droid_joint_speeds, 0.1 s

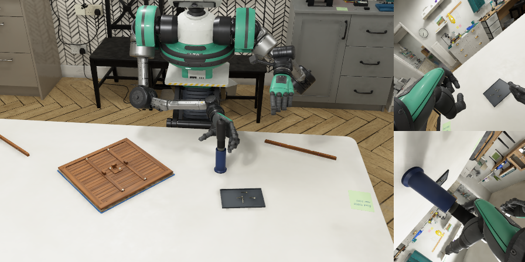R joints 36 4 -67 95 -46 -57 -22, 540 115 145, 93 -36 -6, 35 93 -10, 96, tips 15 -12 123, 21 101 126, 4 106 125, -12 106 122, -29 104 102. L joints 38 48 -4 116 46 -82 18, 558 303 283, 27 -3 -96, -96 9 -27, 4, tips 17 -33 107, 18 -61 108, 6 -43 74, -10 -40 66, -21 -39 59. Torso joints 232. Base. Camera 1854 163 1027, -84 -8 -53, -9 100 0

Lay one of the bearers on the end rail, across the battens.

[-0.14, -0.07, -0.19, 0.16, -0.18, -0.25, -0.01, 0.00, 0.000, 0.000, 0.000, 0.000, 0.000, 0.000, 0.000, 0.000, 0.000, 0.000, 0.000, 0.000, 0.000, 0.000, 0.000, 0.01, 0.00, 0.00, 0.00, 0.00, 0.00, 0.00, 0.95, 0.000, 0.000, 0.000, 0.000, 0.000, 0.000, 0.000, 0.000, 0.000, 0.000, 0.000, 0.000, 0.000, 0.000, 0.000, -0.001, 0.000, 0.000, 0.00]
